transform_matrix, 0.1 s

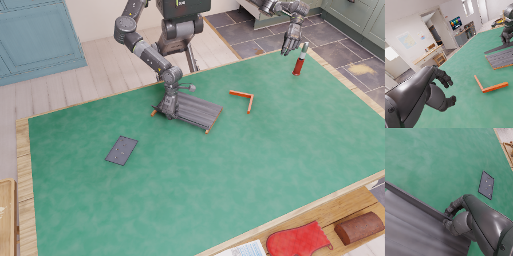R 578 -277 815, -22 29 -93, 61 -70 -37, 0, tips 17 38 123, 24 53 125, 7 53 125, -10 43 56, -22 42 51. L 545 321 1001, 15 -33 -93, -83 47 -30, 28, tips 15 -26 124, 23 -68 125, 6 -68 125, -10 -40 66, -21 -39 60. Base. Camera 1476 -574 1826, -59 26 -76, 39 92 1
right matrix: 0.762 0.608 -0.221 0.578 0.647 -0.704 0.294 -0.277 0.024 -0.367 -0.930 0.815; gripper: 0.000; thumb: 0.017 0.038 0.123; index: 0.024 0.053 0.125; middle: 0.007 0.053 0.125; ring: -0.010 0.043 0.056; little: -0.022 0.042 0.051
left matrix: -0.542 -0.826 0.152 0.545 -0.815 0.474 -0.333 0.321 0.203 -0.305 -0.931 1.001; gripper: 0.028; thumb: 0.015 -0.026 0.124; index: 0.023 -0.068 0.125; middle: 0.006 -0.068 0.125; ring: -0.010 -0.040 0.066; little: -0.021 -0.039 0.060
base: 0.000 0.000 0.000

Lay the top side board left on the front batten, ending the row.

right matrix: 0.763 0.608 -0.220 0.578 0.646 -0.704 0.293 -0.278 0.023 -0.366 -0.930 0.811; thumb: 0.018 0.053 0.117; index: 0.022 0.045 0.122; middle: 0.006 0.047 0.121; ring: -0.010 0.043 0.057
left little: -0.021 -0.039 0.059
base: 0.000 0.000 -0.001
